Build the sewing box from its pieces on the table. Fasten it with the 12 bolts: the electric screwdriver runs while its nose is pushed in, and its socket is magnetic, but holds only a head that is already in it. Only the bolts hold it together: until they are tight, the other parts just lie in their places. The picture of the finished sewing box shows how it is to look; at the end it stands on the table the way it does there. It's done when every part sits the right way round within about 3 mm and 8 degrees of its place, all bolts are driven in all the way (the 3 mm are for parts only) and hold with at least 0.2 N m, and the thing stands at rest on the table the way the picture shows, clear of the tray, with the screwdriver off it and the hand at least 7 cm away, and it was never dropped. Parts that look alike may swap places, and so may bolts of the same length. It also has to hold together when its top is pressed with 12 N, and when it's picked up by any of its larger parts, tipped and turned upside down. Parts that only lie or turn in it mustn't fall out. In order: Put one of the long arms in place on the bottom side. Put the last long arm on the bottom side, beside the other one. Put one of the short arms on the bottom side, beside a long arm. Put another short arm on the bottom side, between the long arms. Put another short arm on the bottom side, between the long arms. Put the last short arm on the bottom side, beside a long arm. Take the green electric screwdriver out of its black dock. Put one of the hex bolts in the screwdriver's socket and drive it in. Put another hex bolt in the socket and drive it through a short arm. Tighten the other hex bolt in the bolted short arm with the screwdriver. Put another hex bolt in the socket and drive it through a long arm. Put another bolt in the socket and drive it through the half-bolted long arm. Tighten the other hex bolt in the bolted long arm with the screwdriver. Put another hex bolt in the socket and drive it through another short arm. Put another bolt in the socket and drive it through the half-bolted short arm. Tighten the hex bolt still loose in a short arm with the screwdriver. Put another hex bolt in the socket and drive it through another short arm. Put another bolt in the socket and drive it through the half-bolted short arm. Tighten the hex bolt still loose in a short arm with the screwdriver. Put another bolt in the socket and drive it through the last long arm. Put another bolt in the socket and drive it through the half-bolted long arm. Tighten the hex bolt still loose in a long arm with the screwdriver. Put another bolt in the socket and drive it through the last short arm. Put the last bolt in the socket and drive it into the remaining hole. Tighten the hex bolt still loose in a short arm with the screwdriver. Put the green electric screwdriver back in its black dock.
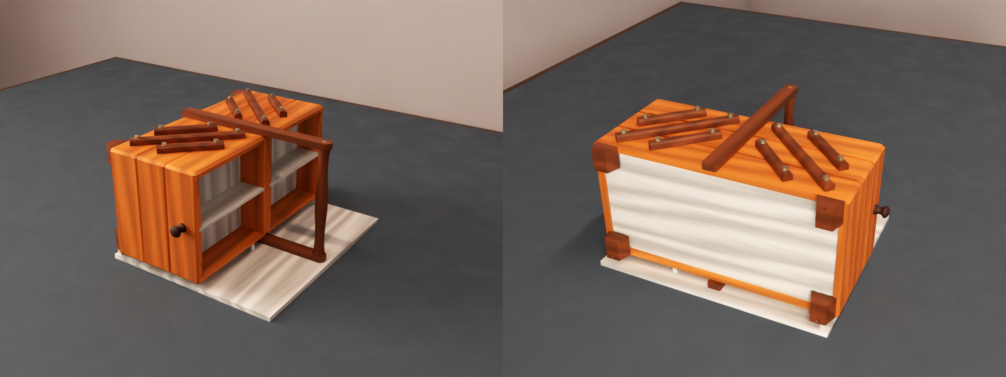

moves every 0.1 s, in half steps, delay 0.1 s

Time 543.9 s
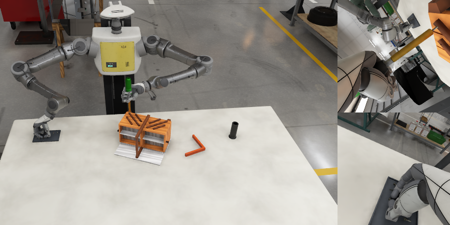C536 R329829622510597480401510499000t518540622i519561624m507547580r489544571e288755691 L452754618469507405595497469000t522436615i522459573m506461573r489464567e565738703

hold
Li500492487r499490492
hold
R502500502i500499500
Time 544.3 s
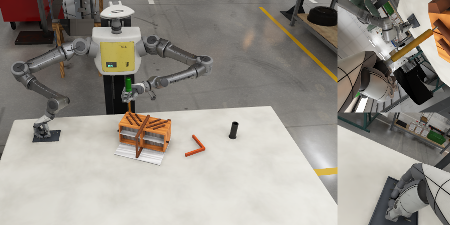C536 R329829622510597480400510499000t518540622i519561624m507547580r489544571e288755691 L452754618469507405595497469000t522436615i521459573m506461573r490464567e565738703

Rt500504500i500496500 Lr500490492
Rt501505500i500495500
Ri501495500
Rt500501499i500499499
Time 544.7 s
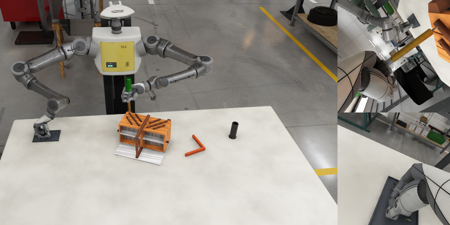C536 R329830622510597480400510499000t518543622i519557624m507547580r489544571e288756691 L452755618469507405595497469000t522436615i521459573m506461573r490464567e565738703

Rt501504499i501495498m500500498r500500498
Rm500500496r500500497
Rt500504499r500500497
Rt500504498m500500497r500500497 Lm501491489
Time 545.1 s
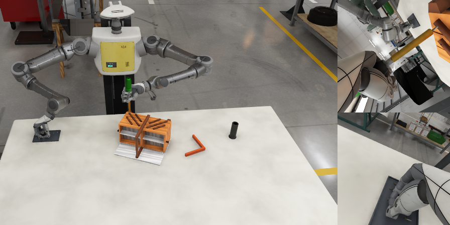C536 R329830622510597480401510499000t519544623i520556624m507547576r489544568e288756691 L452754618469507405595497469000t522436615i521459573m506461573r490464567e565738703

Rt500505498m500500497r500500497
Rm500500497r500500497 Lr499490491
Rm500500497r500501497e511576523 Li501492488m500491489
Rt500504498i500498498m500500497
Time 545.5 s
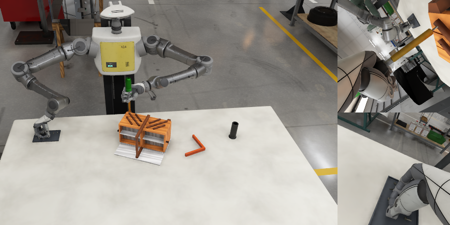C536 R329829622510597480401510499000t519544623i520555624m507547573r489544565e289762693 L452754618469507405595497469000t522436615i521459573m506461573r490464567e565738703

Ri500498499m500500499
Rt500503499
Rm500500501r500500501
Ri500499499m500500501
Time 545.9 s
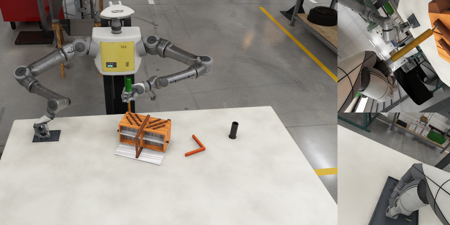C536 R329830622510597480401510499000t519544623i520556624m507547572r489545564e289765695 L452754618469507405595497469000t522436615i522459573m506461573r490464567e565738703

Rm500500502
Rr500500501
Rr500500501
Rt500502499i500498500 L500500504
Rr500500501 L500502504m499491489
